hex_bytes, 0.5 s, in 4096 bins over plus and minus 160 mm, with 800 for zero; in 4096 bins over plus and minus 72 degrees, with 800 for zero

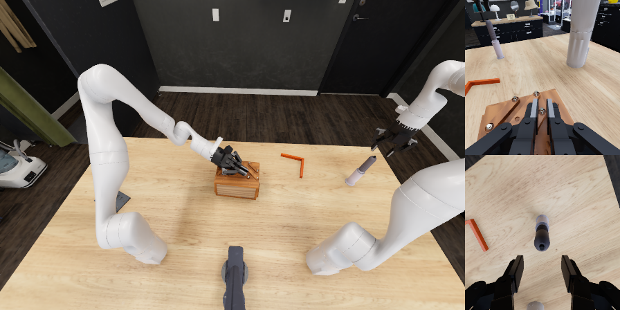R 626 552 488, -1 100 0, 84 0 -55, 50. L 42 640 443, 86 36 -37, -41 4 -91, 10. Camera 1581, 0 77 64, 100 0 0

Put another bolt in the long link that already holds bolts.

8008028008008008006AA76782D40C81A77C5F7E16
